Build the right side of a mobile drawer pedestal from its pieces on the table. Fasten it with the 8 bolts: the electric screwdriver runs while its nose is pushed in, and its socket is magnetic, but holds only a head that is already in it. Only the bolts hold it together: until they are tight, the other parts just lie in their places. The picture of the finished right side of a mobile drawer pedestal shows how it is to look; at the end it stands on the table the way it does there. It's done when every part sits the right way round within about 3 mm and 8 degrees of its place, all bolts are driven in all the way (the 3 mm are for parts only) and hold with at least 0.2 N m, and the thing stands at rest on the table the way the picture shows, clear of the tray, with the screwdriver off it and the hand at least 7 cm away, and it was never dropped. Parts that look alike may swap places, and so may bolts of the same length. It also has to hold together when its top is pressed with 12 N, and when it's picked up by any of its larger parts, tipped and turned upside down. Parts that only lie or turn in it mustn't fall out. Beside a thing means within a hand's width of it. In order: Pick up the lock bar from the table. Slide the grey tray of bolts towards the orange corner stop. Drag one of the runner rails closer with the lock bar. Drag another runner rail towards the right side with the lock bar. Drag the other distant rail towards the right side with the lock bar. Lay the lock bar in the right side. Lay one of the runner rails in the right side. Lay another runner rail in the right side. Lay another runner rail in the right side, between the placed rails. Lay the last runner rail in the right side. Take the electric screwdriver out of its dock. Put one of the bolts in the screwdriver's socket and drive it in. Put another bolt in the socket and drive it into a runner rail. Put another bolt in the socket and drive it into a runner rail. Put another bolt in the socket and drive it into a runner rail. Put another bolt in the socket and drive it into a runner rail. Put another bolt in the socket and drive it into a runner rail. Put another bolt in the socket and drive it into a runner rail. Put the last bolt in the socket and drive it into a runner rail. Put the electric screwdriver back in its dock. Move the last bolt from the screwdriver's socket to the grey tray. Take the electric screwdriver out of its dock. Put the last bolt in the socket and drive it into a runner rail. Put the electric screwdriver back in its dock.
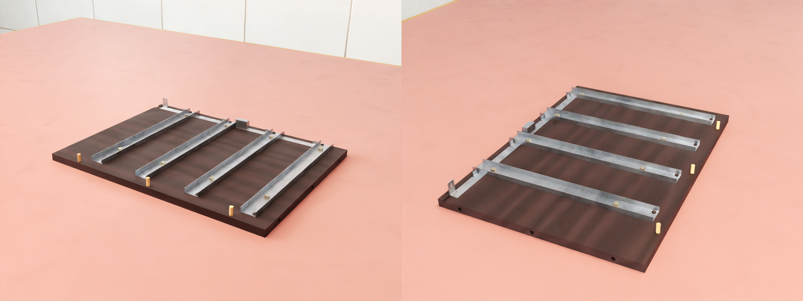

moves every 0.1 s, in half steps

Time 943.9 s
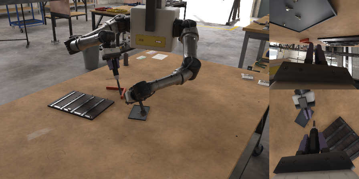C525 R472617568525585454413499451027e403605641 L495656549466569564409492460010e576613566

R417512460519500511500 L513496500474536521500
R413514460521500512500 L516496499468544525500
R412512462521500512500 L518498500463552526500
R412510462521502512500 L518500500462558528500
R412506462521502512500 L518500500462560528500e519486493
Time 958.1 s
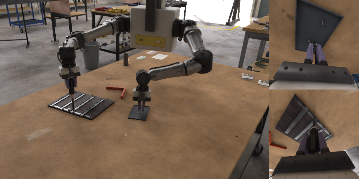C525 R418634546501600497413500451027e410594629 L510666543498599487600501491010e591601561

hold
hold
hold
hold
hold
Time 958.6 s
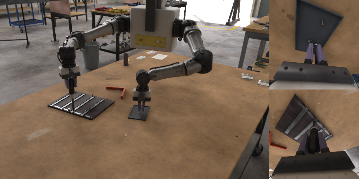C525 R418634546501600497413500451027e410594629 L510666543498599487600501491010e591601561

hold
hold
hold
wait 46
R502506501 L500502500503500499500
R502502501 L500502500509500500500
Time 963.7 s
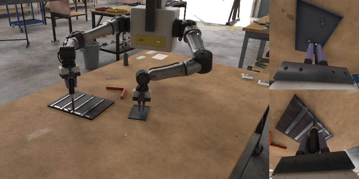C525 R418634546501600497413499451027e410594629 L510666543498599488600501491010e590601561

R500500500 L500504500519500498500
R500498500 L501504498526500497500
R498498504496502498500 L499506497533500496500
R493498510491502496500 L501506498535500497500
R488500521483500489500 L499506497535500497500
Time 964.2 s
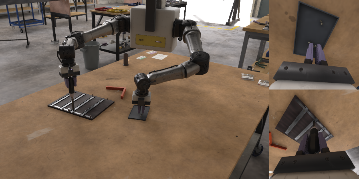C525 R417634547503600493413499451027e408595631 L510668543501599515600500492010e586604562

R483500530476500486500 L499504497535500497500
R481502535472500484500 L499504497533500496500
R480502537470500483500 L500504500528500498500
R480504537470500483500e456518583 L501506498519500498500
R479506534471500482500 L499508497
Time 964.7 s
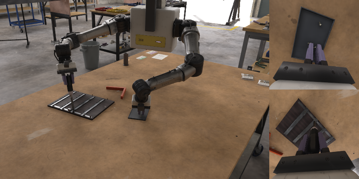C525 R413635556517593467413499452027e396601650 L510669542504593538600500492010e579607563

R481494531475500483500 L499512497
R483476525479500488500 L499514497500500500500
R489462519484500492500 L501512498
R495460511489500495500
R498470504
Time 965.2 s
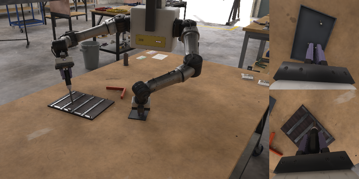C525 R410629562525585454412499452027e390602664 L510670542504592538600500492009e578608564

R498484499
hold
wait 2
L500504500500500500491
hold
hold
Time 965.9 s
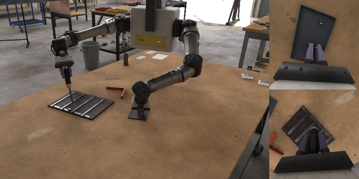C525 R409627562525585453412499452027e390601664 L510670542503592538600500491009e578608564

R499498502
hold
hold
hold
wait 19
R508498502 L502494501
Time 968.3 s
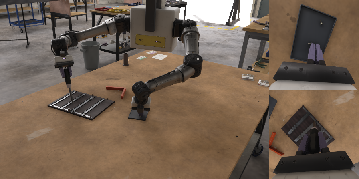C525 R409627562525585453412499452027e390601664 L510670542503592538600500491002e578608564

R525496503498500499500 L502480501
R549492508 L500464500499494497500e506476492
R573488511496498498500 L497460501501484494500
R591484513 L493464501503470490500
R599484515497500496500 L492474503502456486500
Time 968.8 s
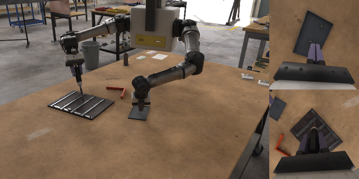C525 R424625564526584452413499451027e390602664 L509663542503592539600496503002e579604562

R602480514497500496500 L492480503502444481500
R605478513497500496500 L492482503504434478500
R605478513496500498500e514500467 L490484502505428476500e502490496
R604482515496500498500 L488488501506426474500
R602484514496498498500 L488492501509424473500
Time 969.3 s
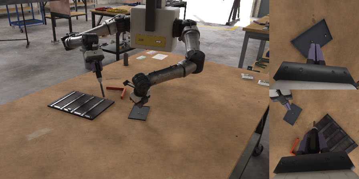C525 R451620568527582449412499452027e394603656 L507659542497591542579476557002e580602562

R602486514497498496500 L488496503509424473500
R599486512497500496500 L489498504509426473500
R595484515496500498500 L489498504509426471500e498496499
R580482514496500498500 L489498504512426470500
R557486510 L487498500512426470500
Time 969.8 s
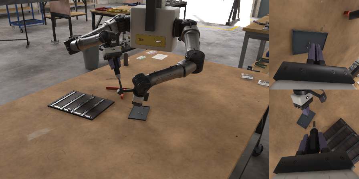C525 R477616571529580447412499452027e401605644 L504658542489588545511456589002e579602562

R531494504 L486500502514428471500
R514498502 L486500502515428469500e496496498
L488500503515428469500
L487498500516428468500
L487496500517428468500
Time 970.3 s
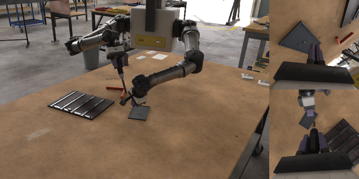C525 R480616572529580447413500452027e403606641 L502658543484586548451451572002e578602562

L487498500518430467500e494494499
L488500501518430467500
R498498499498500499500 L489500499520430468500
L489502499521430466500
L487502500523430467500
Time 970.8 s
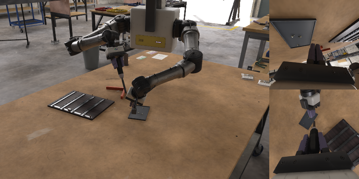C525 R480616572529579447413500452027e403606641 L499659543477583550406468511002e577601562

L486504502523432467500e493494501
L489506499522436468500
L492506498521442470500
L494508499518452476500
L492498507514464480500
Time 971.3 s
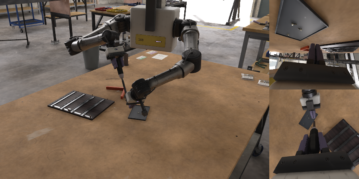C525 R480616572529580447413500452027e403606641 L497660544472580552409495458002e576601562

L488482516509476486500
R500498500 L483468521503486493500
L486466520
L492476516
hold
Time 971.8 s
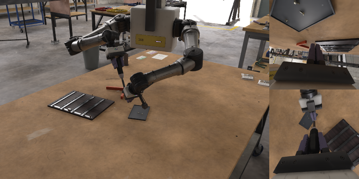C525 R480616572529579447413500452027e403606641 L494653549471581552413501450002e577598561

hold
hold
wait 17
L496496503
L494494508
L493492510
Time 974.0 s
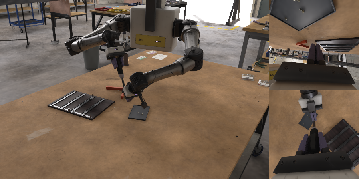C525 R480616572529579447413500452027e403606641 L493653549471580552413501450002e577598561

L497492507
L498490504
L498492504
L498494504498500499500
L499496502493500497500e497482496
